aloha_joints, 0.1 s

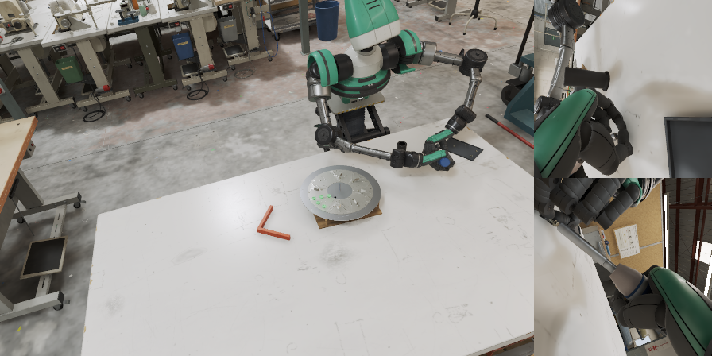R joints 58 12 -44 70 102 -35 -103, 666 103 49, 62 53 -58, -17 81 55, 0, tips 35 64 103, 20 37 69, 5 36 69, -9 31 64, -21 30 62. L joints 88 60 -89 103 118 -45 -104, 528 120 0, 47 -25 -85, 46 89 -1, 0, tips 18 -39 106, 19 -52 108, 7 -45 63, -10 -43 56, -22 -42 51. Torso joints 148. Base. Camera 1561 -770 1064, -75 12 -66, 26 96 -13
[1.532, 1.045, -1.559, 1.805, 2.059, -0.784, -1.811, 0.00, 0.018, -0.039, 0.106, 0.019, -0.052, 0.108, 0.007, -0.045, 0.063, -0.010, -0.043, 0.056, -0.022, -0.042, 0.051, 1.011, 0.211, -0.769, 1.224, 1.785, -0.612, -1.800, 0.00, 0.035, 0.064, 0.103, 0.020, 0.037, 0.069, 0.005, 0.036, 0.069, -0.009, 0.031, 0.064, -0.021, 0.030, 0.062, 0.148, 0.000, 0.000, 0.000]

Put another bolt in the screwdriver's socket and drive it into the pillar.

[1.530, 1.044, -1.560, 1.802, 2.059, -0.782, -1.815, 0.00, 0.018, -0.043, 0.104, 0.020, -0.045, 0.104, 0.007, -0.045, 0.063, -0.011, -0.043, 0.055, -0.021, -0.041, 0.052, 1.010, 0.215, -0.774, 1.231, 1.779, -0.609, -1.788, 0.00, 0.034, 0.066, 0.102, 0.021, 0.043, 0.056, 0.005, 0.043, 0.058, -0.011, 0.041, 0.054, -0.021, 0.039, 0.048, 0.148, 0.000, 0.000, 0.000]
